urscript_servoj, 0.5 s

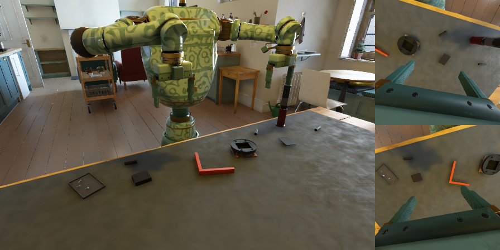R joints 85 49 -76 105 126 -120 96, 465 -241 1039, 0 0 -100, 0 100 0, 110. L joints 86 49 -79 105 125 -118 95, 465 242 1039, 0 0 -100, 0 100 0, 110. Torso joints 369. Base. Camera 1074 -507 1252, -81 42 -41, 46 89 -1
servoj([1.4800, 0.8580, -1.3341, 1.8372, 2.1916, -2.0922, 1.6723]) # right
rq_move(0) # right
servoj([1.5091, 0.8618, -1.3710, 1.8365, 2.1897, -2.0643, 1.6579]) # left
rq_move(0) # left
set_torso([0.369])
set_base([0.000, 0.000, 0.0000])

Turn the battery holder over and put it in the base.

servoj([1.6536, 0.9070, -1.5051, 1.9118, 2.1812, -1.9542, 1.6418]) # right
servoj([1.6582, 0.9042, -1.5107, 1.9088, 2.1836, -1.9532, 1.6412]) # left
set_torso([0.311])
